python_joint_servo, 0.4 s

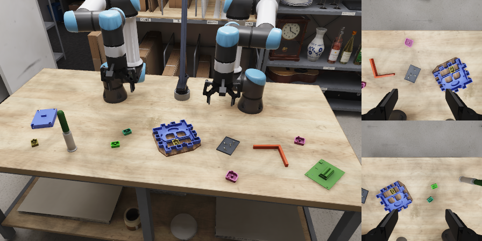R joints 13 3 86 88 90 12, 533 -178 358, 1 1 -100, 0 -100 -1, 85. L joints 7 -2 98 95 90 7, 512 228 313, -1 0 -100, 0 -100 0, 85. Camera 1449 198 917, -79 -11 -60, -14 99 0
right.servo_j([0.218, 0.050, 1.494, 1.544, 1.571, 0.218])
right.gripper.move(0.085)
left.servo_j([0.123, -0.044, 1.703, 1.660, 1.570, 0.123])
left.gripper.move(0.085)

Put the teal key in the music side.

right.servo_j([0.197, 0.028, 1.533, 1.560, 1.570, 0.180])
right.gripper.move(0.045)
left.servo_j([0.099, -0.064, 1.738, 1.674, 1.570, 0.134])
left.gripper.move(0.054)
